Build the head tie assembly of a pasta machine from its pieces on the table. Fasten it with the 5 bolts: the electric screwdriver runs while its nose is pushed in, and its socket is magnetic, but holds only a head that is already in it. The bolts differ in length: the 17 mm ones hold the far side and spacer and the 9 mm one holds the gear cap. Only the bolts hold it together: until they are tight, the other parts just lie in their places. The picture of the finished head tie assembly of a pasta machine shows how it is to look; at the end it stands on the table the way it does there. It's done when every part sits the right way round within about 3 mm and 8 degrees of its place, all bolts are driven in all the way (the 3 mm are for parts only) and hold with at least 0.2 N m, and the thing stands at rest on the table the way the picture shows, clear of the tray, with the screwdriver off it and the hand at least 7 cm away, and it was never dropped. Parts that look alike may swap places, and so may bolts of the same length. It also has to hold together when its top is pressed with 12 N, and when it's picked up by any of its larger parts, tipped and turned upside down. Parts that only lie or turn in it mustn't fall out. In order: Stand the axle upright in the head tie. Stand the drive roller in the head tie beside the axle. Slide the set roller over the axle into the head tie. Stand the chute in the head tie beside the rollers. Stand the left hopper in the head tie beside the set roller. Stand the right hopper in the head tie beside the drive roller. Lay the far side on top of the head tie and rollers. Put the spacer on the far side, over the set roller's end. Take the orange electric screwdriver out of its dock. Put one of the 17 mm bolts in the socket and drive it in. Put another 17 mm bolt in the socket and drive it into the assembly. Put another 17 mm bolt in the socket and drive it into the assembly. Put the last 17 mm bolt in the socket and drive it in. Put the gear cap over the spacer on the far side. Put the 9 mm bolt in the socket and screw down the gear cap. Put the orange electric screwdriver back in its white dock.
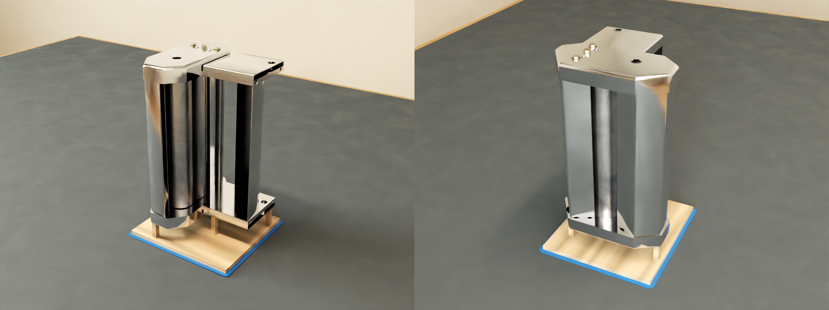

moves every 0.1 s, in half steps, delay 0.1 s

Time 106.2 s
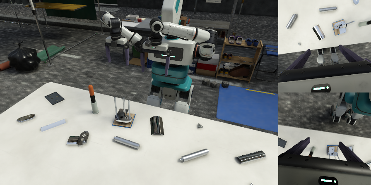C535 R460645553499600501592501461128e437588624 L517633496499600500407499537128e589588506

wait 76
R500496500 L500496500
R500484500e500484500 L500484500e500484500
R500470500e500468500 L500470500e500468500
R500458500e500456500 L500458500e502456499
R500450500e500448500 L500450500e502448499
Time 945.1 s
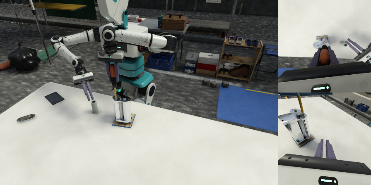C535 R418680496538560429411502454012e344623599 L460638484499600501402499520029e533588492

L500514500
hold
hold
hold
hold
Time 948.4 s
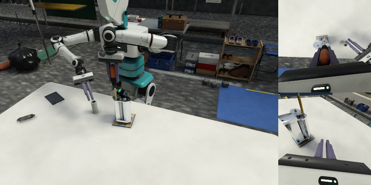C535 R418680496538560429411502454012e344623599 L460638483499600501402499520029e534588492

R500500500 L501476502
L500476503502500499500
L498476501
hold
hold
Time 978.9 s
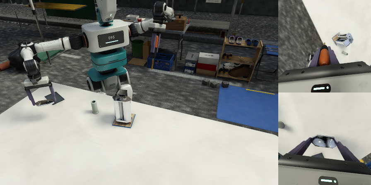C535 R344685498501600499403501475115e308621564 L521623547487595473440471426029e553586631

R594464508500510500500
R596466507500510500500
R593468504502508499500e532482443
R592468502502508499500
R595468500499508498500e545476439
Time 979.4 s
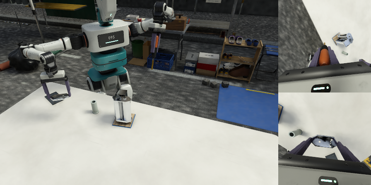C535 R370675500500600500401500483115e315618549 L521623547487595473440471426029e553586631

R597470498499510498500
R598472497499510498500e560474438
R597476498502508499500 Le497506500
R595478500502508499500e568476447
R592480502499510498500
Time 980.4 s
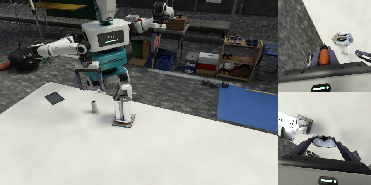C535 R423661501500600499400500501115e352605520 L521623547487595473440471426029e553585631

R598482503499510498500
R601482500499510498500
R601482497499512498500
R598486497499512498500
R592496500499512498500
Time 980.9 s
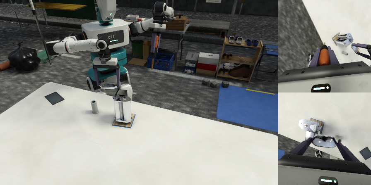C535 R450656501500600500401500512115e379600516 L521623547487595473440471426029e553585631

R582510500499514498500
R561524500499514498500
R531532499499508498500
R509528498
R502514499
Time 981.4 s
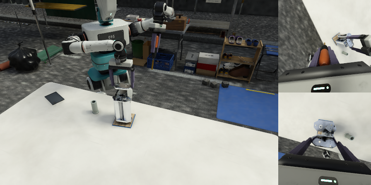C535 R469660502500600499403500523115e397601517 L521623547487595473440471426029e553585631

hold
R498500501500502500500
hold
hold
hold
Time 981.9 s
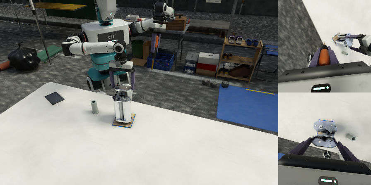C535 R469662501501600499403501524115e397602517 L521623547487595473440471426029e553585631

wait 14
R497502484
R494506463
R494510450502498499500
R494508450
R495508457
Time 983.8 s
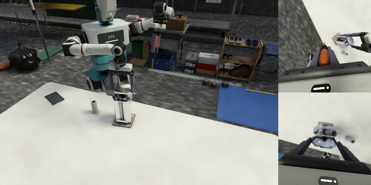C535 R468663495501600500403501523115e398603517 L521623547487595473440471426029e553585631

R497510466
R499512480
R499512493
R500512500
R501510502
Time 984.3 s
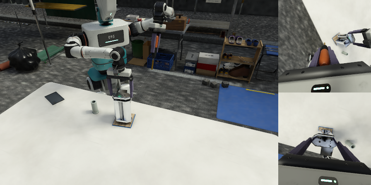C535 R468666487501600500403501523115e400605517 L521623547487595473440471426029e553585631

R501508502
R501506502
R498506501
R500506500
R499506498
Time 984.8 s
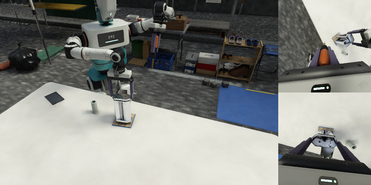C535 R468668487501600500403501523115e400606517 L521623547487595473440471426029e553585631

R500510500
hold
hold
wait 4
R496506498
R493504498
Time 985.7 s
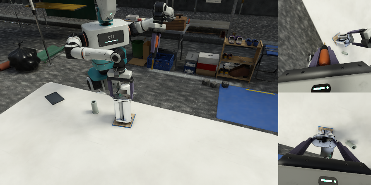C535 R468669487501600500403501523115e400606517 L521623547487595473440471426029e553585631

R492504499
hold
R497502500500498500500
R497502500
R499502498
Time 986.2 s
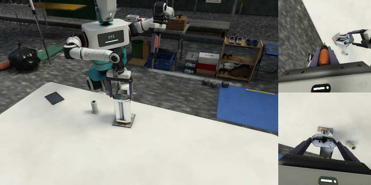C535 R467669487501600500403501522115e398606517 L521623547487595473440471426029e553585631

R500504497
L500498500
R503504497
R503504500498502501500
hold
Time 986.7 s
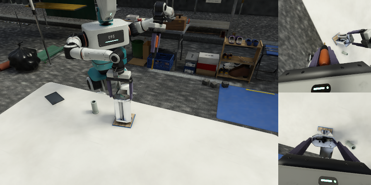C535 R467669487501600500403501522115e399607517 L521623547487595473440471426029e553585631

R500502503
R500502503502502499500
R498502501
R496502501502502499500
R497502500
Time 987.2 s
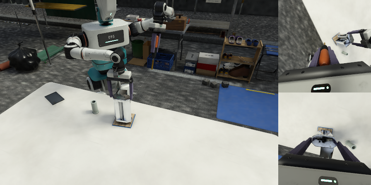C535 R467669487500600499403501524115e399607517 L521623547487595473440471426029e553585631

R497502497
R497504497
R500504497
R500504497500498500500
R502504499
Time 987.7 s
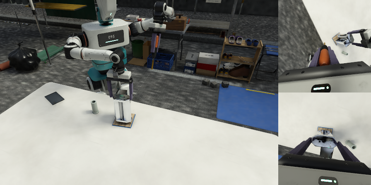C535 R467669487501600500403501525115e399607517 L521623547487595473440471426029e553585631

R500504500
hold
hold
R498502501
hold
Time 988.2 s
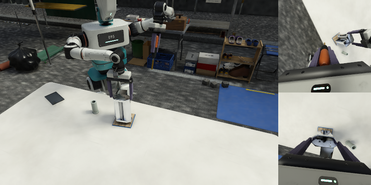C535 R467669487501600499403501524115e399607517 L521623547487595473440471426029e553585631

hold
Re500518497
hold
R500498503
R500494506
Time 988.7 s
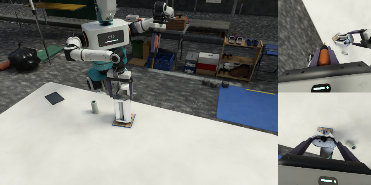C535 R467669487501600499403501524115e399609516 L521623547487595473440471426029e553585632

R500490506
R500490503
R504492502
R507496499
R505500496
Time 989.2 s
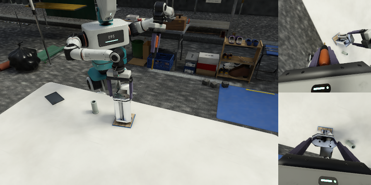C535 R467668487501600500403501524115e399608517 L521623547487595473440471426029e553585632

R500502497
R500504500
R498504501
R498506501
hold
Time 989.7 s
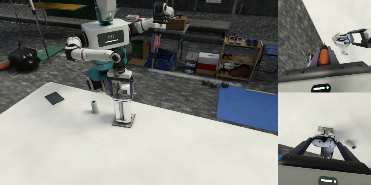C535 R468668487501600500403501524115e400608517 L521623547487595473440471426029e553585632

R500506500
hold
hold
hold
hold
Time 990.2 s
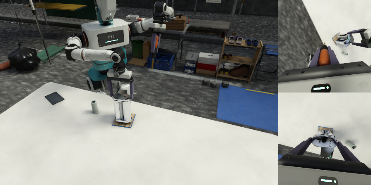C535 R468669487501600500403501524115e400608517 L521623547487595473440471426029e553585632

R497506500
R496506498
R494506500499498498500
R493506501
R494508500500498500500
R497506497
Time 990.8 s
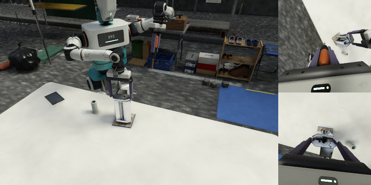C535 R467669487501600500403502523115e398609516 L521623547487595473440471426029e553585632

hold
R500506497
hold
R503504497
hold
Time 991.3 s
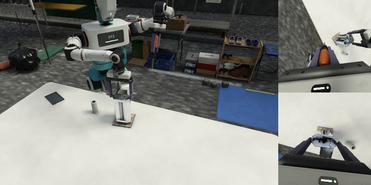C535 R467669487501600500403501522115e399609516 L521623547487595473440471426029e553585632

R503504500499502498500
R501504502
R500504503
R497506503502502499500
R496504501
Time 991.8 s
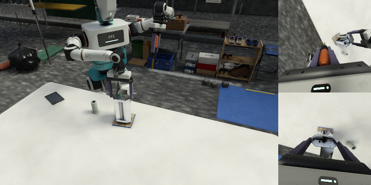C535 R467669487501600499403501523115e399609516 L521623547487595473440471426029e553585632

R497504500
R496506498
R497506497
R499506496
R500506497
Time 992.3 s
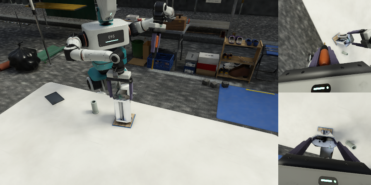C535 R467669487501600500403501524115e399609516 L521623547487595473440471426029e553585632

R502506499500498500500
hold
R500506500
hold
hold
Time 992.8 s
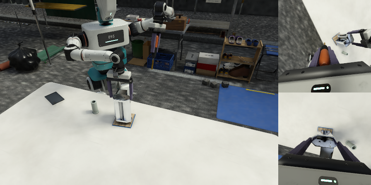C535 R467670487501600499403501524115e399609516 L521623547487595473440471426029e553585632

hold
hold
Re499516498
R500506500500500500514
R500506500500500500511
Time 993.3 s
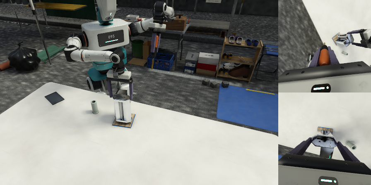C535 R467670487501600499403501524115e399610516 L521623547487595473440471426029e553585632

hold
hold
hold
hold
hold
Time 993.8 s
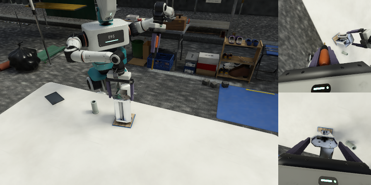C535 R467671487501600500403501524126e399611516 L521623547487595473440471426029e553585632

hold
hold
hold
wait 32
R498490501
R498470501
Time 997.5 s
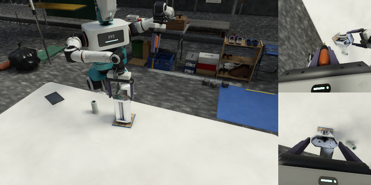C535 R467670487501600500403501524126e399611516 L521623547487595473440471426029e553585632

R500450500
R498436501
R497430503
R498438501
R500452500
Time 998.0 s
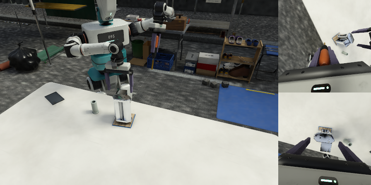C535 R467655487501600499403501524126e400604517 L521623547487595473440471426029e553585632

R500464497
R500476497
hold
R500498500
hold
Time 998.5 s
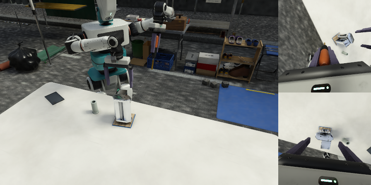C535 R467648487501600500403501524126e402600519 L521623547487595473440471426029e553585632

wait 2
R504500502500498500500 L503498503 B499500506
R517500504500496500500 L509498511500496500500 B497500518
R537500513500492500500 L522498526500492500500 B494500533
R552498521500490500500 L531498539498490501500 B492500546
R555498524498490501500 L530498543498490501500 B490499557
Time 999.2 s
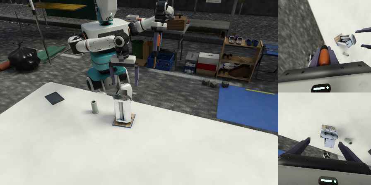C535 R478648491501600500401501515126e412599521 L527623556489596473446471421029e553586642

R548498525497490500500 L524496540500490500500 B488499564
R537498521499492498500 L515496532502492499500 B487499569
R524498516499494498500 L508496525500494500500 B488499570
R513500509 L505498515 B488499568
R502500499 L500498500 B489500562
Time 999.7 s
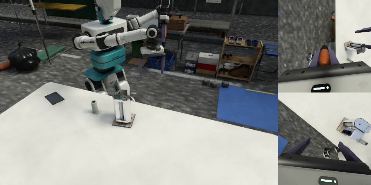C535 R517647522501600500402501482126e447599536 L543623599499595470475470408029e543589688

R488500489500502500500 L494498487502502499500 B491500554
R478500477500506500500 L493498474502506499500 B493500543
R470502465502508499500 L493500461500508500500 B495500529
R463502458502510499500 L491498453500510500500 B497500514
R458500454502512499500 L490498448500512500500 B504500504
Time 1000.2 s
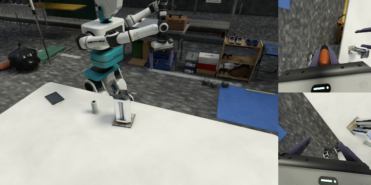C535 R531647541501600500406501467126e458599540 L544623621503595470490470405029e529588709

R462500459501510502500 L489498454500510500500 B517500499
R476502473501506502500 L495500467500506500500 B532500499
R491504487501504502500 L504502483500504500500 B545500499
B553500499
R502502499 L502500499 B554500499
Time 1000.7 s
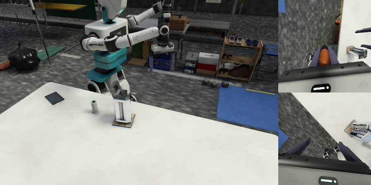C535 R533647526502600500403502474126e461600523 L552623605502595470482471406029e541586694

B550500500
B541500500
B528500500
B513500499
R493496501 L493494501 B502500497
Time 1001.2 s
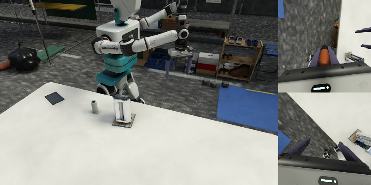C535 R555648512501600501403501474126e482600510 L574623591501595470482471406029e562586681

R489496496499502498500 L493494495500502500500 B497500491
R485498486499504498500 L494496487500504500500e497492487 B498500484
R482500479500506500500 L493500477500504500500 B499500476
R476500478501506502500 L494500471500506500500 B499500469
R473498478500506500500 L491498474500506500500 B498500463
